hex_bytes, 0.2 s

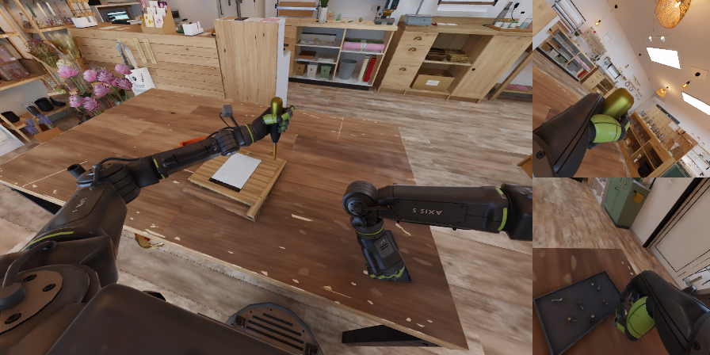R 295 510 163, 16 98 8, 44 0 -90, 0, tips 17 36 106, 18 57 108, 6 43 74, -10 40 66, -21 39 59. L 91 272 497, 97 -8 -22, -20 19 -96, 0, tips 36 -65 102, 20 -35 72, 5 -33 72, -9 -29 69, -20 -28 68. Base. Head 17 47. Camera 541, 0 73 68, 100 0 0

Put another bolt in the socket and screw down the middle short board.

7F380983C7FB7FF7EEFFF800800800800800800800800800800800800800800800800800800800800800FEB800800800800800800800800800800800800800800800800800800800800
